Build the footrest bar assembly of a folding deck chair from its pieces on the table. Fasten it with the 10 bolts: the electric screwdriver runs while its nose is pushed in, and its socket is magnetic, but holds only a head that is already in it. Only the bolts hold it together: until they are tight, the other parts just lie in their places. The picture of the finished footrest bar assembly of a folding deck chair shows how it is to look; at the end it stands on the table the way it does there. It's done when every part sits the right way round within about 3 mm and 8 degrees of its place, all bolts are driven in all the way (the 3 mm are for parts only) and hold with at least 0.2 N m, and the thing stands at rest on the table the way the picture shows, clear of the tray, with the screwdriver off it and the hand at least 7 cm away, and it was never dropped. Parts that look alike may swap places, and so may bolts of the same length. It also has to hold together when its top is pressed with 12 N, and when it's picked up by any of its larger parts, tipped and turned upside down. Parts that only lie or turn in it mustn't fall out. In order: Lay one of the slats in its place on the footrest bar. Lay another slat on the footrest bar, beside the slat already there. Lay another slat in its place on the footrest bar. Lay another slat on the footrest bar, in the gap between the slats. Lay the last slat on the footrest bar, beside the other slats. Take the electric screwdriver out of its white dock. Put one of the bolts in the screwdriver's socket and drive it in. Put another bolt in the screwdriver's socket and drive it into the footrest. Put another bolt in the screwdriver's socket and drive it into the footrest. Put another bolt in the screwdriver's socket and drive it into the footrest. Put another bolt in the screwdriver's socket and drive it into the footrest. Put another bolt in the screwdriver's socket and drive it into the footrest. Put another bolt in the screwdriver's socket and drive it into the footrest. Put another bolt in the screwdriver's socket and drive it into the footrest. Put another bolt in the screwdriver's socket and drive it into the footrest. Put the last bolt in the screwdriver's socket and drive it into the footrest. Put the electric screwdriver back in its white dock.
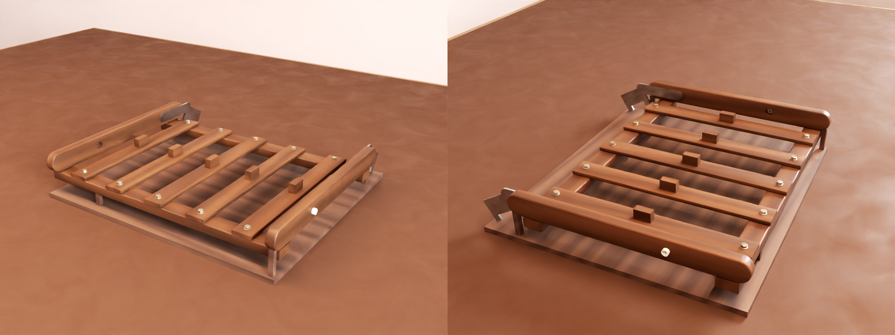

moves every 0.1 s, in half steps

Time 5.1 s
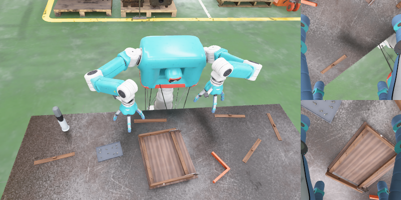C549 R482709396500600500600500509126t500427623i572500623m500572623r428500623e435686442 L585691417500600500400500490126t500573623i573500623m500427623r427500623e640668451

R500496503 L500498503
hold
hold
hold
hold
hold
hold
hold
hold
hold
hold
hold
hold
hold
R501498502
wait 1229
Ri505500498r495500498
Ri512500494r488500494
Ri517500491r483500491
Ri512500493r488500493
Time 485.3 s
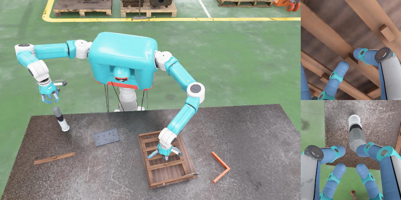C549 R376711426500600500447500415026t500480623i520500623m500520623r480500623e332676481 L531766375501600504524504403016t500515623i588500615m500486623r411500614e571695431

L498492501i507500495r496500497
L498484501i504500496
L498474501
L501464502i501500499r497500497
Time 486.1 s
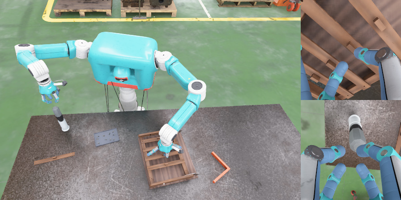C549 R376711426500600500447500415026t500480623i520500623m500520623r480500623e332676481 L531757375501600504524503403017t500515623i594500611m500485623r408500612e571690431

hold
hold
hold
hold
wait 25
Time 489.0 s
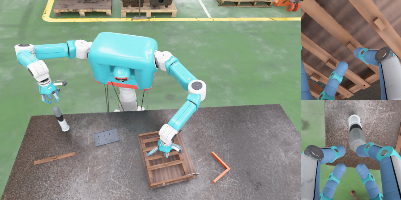C549 R376711426500600500447500415026t500480623i520500623m500520623r480500623e332676481 L531757375501600504524504403017t500515623i594500611m500485623r409500613e571690431

hold
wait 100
L501496502
L501492502
L500486503
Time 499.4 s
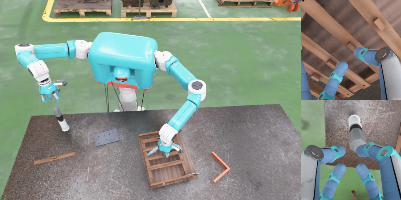C549 R376711426500600500447500415026t500480623i520500623m500520623r480500623e332676481 L531757375501600504524504403017t500515623i594500611m500485623r409500613e571690431

L498480501500504500500
L498474497498510501500t500505500m500495500
L496474491498520501500t500508500m500491500
L492478486498530501500
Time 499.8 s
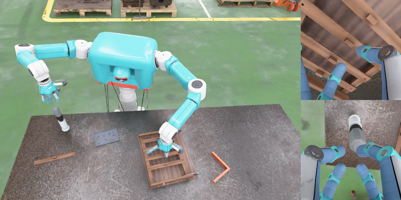C549 R376711427500600500447500415026t500480623i520500623m500520623r480500623e332676481 L530752373501600503513503401028t500521623i594500611m500480623r409500613e571688431

L487484482498540501500
L487490478498548501500t500502500
L486492476497552502500
L484494474497552502500
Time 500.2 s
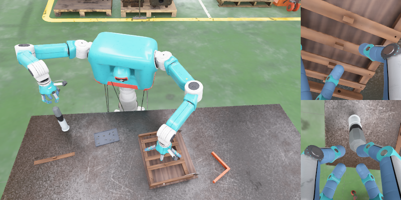C549 R376711426500600500447500415026t500480623i520500623m500520623r480500623e332676481 L527751368501600501476501403034t500524623i594500611m500476623r409500613e566689429

L488496479497544500500
L491496484497534500500
L495494489498524501500
L498494494498516501500
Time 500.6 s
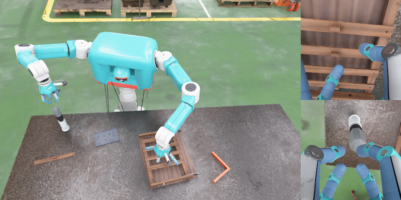C549 R376711426500600500447500415026t500480623i520500623m500520623r480500623e332676481 L526750364501600500454500411035t500524623i594500611m500476623r409500613e562690427

L499496498
hold
hold
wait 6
R498498504 L496496501 B492501495
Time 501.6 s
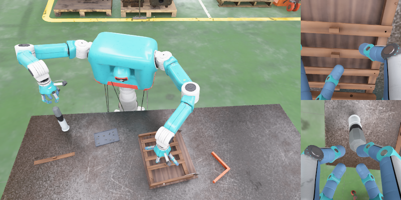C549 R376711426500600500447500415026t500480623i520500623m500520623r480500623e332676481 L525750364501600500453500412035t500524623i594500611m500476623r409500613e562690427

R491498511500504500500 L485496496500502500500 B479501485
R481492528498506501500 L468490500500506500500 B465500480
R481492528498504501500 L467492499500506500500 B454499475
R480496527500506500500 L463498496498506501500 B448499465
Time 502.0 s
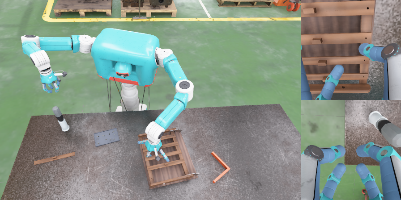C549 R371710450499600500439499421026t500480623i520500623m500520623r480500623e332675508 L513750373501600500444501417035t500524623i594500611m500476623r409500613e553691433

R474500526500506500500 L458498495497506500500 B447498459
R477498523500506500500 L462496498499506498500 B451497458
R489498512 L477498499 B459496460
R498498501 L494500499 B472495467
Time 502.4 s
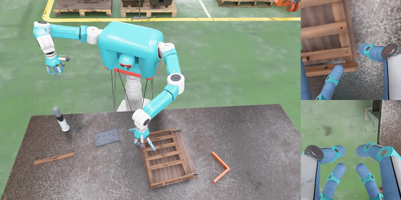C549 R366710483499600499429499429026t500480623i520500623m500520623r480500623e334675545 L498750390501600499434500424035t500524623i594500611m500476623r409500613e544691445

R507498485500496500500 L516500499500496500500 B487494474
R511498480 L523500498 B497494473
R505500489 B500494468
R496498508500502500500 L490496500501502502500 B499493459
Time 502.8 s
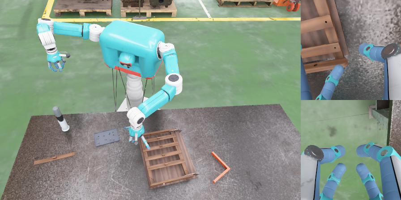C549 R364711492499600500425499434026t500480623i520500623m500520623r480500623e336675557 L490751391501600499430500428035t500524623i594500611m500476623r409500613e540691443

R487494526500504500500 L469494505500504500500 B499492448
R480494538500508500500 L450494506500508500500 B500490437
R476500539500508500500 L443498506500508500500 B501488432
R483498531500506500500 L455498509500506500500 B502486433
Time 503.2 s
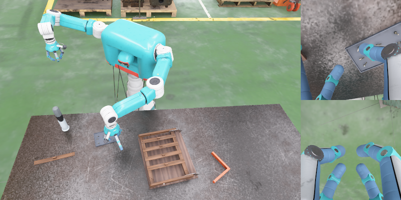C549 R352711520499600500412499452026t500480623i520500623m500520623r480500623e340675589 L452750393501600500416500446035t500524623i594500611m500476623r409500613e511692436

R493496515 L484496509 B502483443
R499498488500496500500 L517496500498496501500 B502481456
R501496470500492500500 L539498492498492501500 B501479468
R501496460500490500500 L551498489500490500500 B501477484
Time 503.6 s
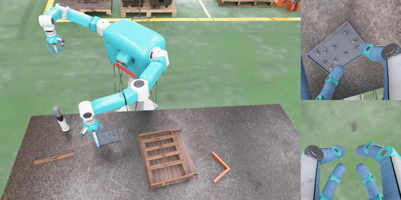C549 R348711536499600500407499464026t500480623i520500623m500520623r480500623e346675607 L431750398501600499410500457035t500524623i594500611m500476623r409500613e496692430

R506496457500490500500 L560498488500488500500 B504476490
R505496469500492500500 L544494493500492500500 B514475489
R497500485 L518498497500496500500 B529474490
R490502490500498500500 B542475487
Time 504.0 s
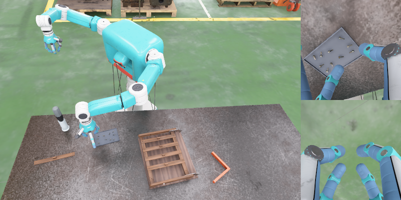C549 R342710536499600500406499466026t500480623i520500623m500520623r480500623e344676605 L422750395500600499409499459035t500524623i594500611m500476623r409500613e490691420

R496500498 L493500497502500499500 B550476482
R501496509500502500500 L490494502500502500500 B555475479
R501496512 L487496506 B556474481
R498498504 L495500503 B551474483
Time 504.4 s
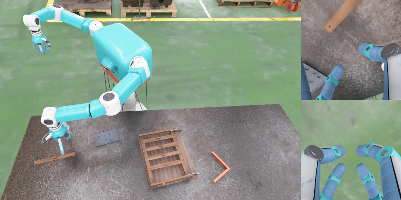C549 R323711536500600500402500478026t500480623i520500623m500520623r480500623e335676605 L384750387500600499404500471035t500524623i594500611m500476623r409500613e454691404

R500496497 L509496499 B542473490
R505492489500496500500 L525490494500496500500 B530473502
R502494474500492500500 L540492487500492500500 B515472514
R500496466501490502500 L546496482501492502500
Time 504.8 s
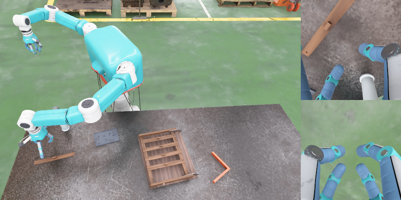C549 R312711533500600500402500482026t500480623i520500623m500520623r480500623e327676601 L367750381501600499403501475035t500524623i594500611m500476623r409500613e439690393

R505496469500492503500 L542496483501492502500
R503496493498498501500 L510498498500498500500
R498500518499504498500 L479496512499504498500
R502498523500506500500 L478496513500504500500
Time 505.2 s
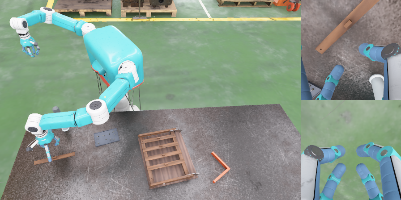C549 R312711527500600500403500477026t500480623i520500623m500520623r480500623e324677595 L375750378501600499405500470035t500524623i594500611m500476623r409500613e446690392

R504496512 L490498507500502500500
R505496507 L497498502500502500500
R502498506 L495496503
hold
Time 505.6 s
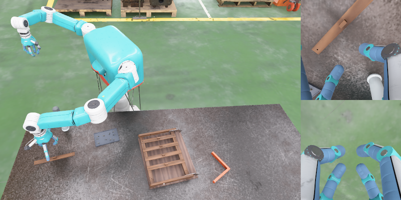C549 R312711528499600500403499478026t500480623i520500623m500520623r480500623e324677597 L373750379501600499404501471035t500524623i594500611m500476623r409500613e444690393

B500500500
hold
hold
R505496507 L501496504
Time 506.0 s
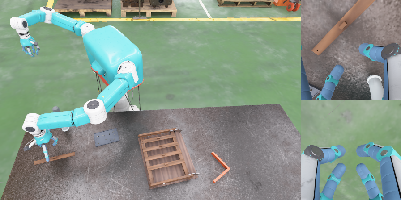C549 R311711527499600500403500477026t500480623i520500623m500520623r480500623e324677596 L373750378501600499404501471035t500524623i594500611m500476623r409500613e444690393

hold
L498498501
hold
L503496500
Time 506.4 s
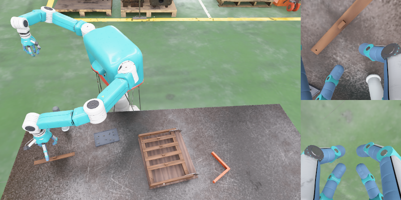C549 R312711528499600500403499478026t500480623i520500623m500520623r480500623e324677597 L372750379501600499404501471035t500524623i594500611m500476623r409500613e443691393

R503496500
L504498499
R500498497 L503498498
hold
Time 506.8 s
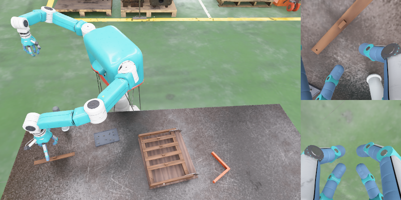C549 R312711528499600500403499478026t500480623i520500623m500520623r480500623e324677597 L373750379501600499404501471035t500524623i594500611m500476623r409500613e444691393

L503496500
hold
hold
hold
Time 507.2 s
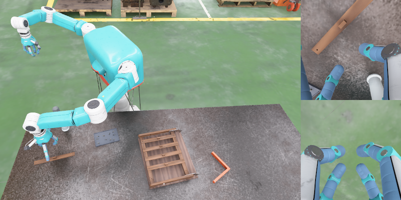C549 R312711528499600500403499478026t500480623i520500623m500520623r480500623e324677597 L373750379501600499404500471035t500524623i594500611m500476623r409500613e444690393

hold
hold
hold
hold
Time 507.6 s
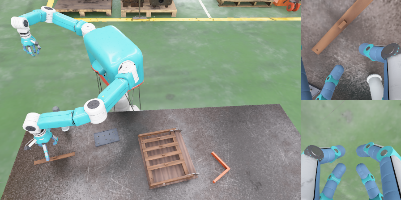C549 R312711528499600500403499478026t500480623i520500623m500520623r480500623e324677597 L373750379501600499404500471035t500524623i594500611m500476623r409500613e444690393

hold
hold
hold
hold
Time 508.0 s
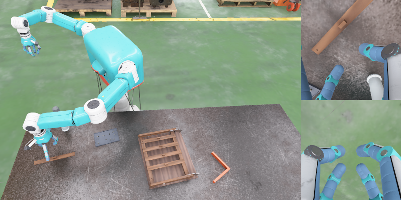C549 R312711528499600500403499478026t500480623i520500623m500520623r480500623e324677597 L373750379501600499404500471035t500524623i594500611m500476623r409500613e444690393

hold
hold
hold
hold
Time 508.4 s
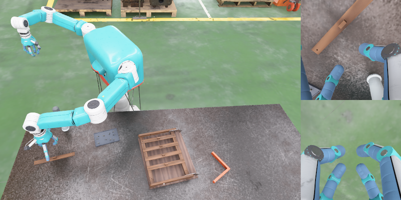C549 R312711528499600500403499478026t500480623i520500623m500520623r480500623e324677597 L373750379501600499404500471035t500524623i594500611m500476623r409500613e444690393

hold
hold
hold
hold
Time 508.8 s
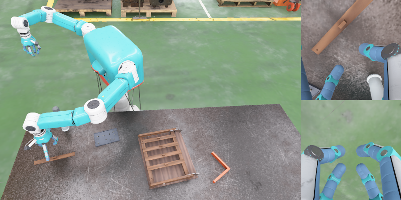C549 R312711528499600500403499478026t500480623i520500623m500520623r480500623e324677597 L373750379501600499404500471035t500524623i594500611m500476623r409500613e444690393

hold
hold
hold
hold
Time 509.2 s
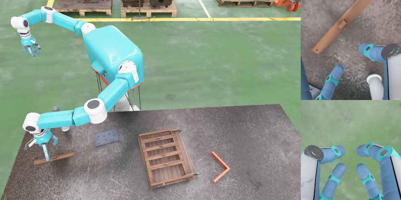C549 R312711528499600500403499478026t500480623i520500623m500520623r480500623e324677597 L373750379501600499404500471035t500524623i594500611m500476623r409500613e444690393

hold
hold
hold
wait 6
L501494502
